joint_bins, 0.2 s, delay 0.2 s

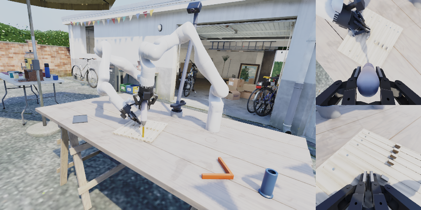R joints -10 60 -34 99 -13 51 135, 379 -78 36, -49 52 -70, 67 74 8, 6. L joints 40 40 38 80 -41 83 -44, 495 70 200, -23 -27 -94, -74 67 -1, 36. Camera 1170 656 466, -78 -57 -27, -60 80 6

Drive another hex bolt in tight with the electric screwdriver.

128 128 128 128 128 128 128 24 128 127 128 126 129 130 126 0
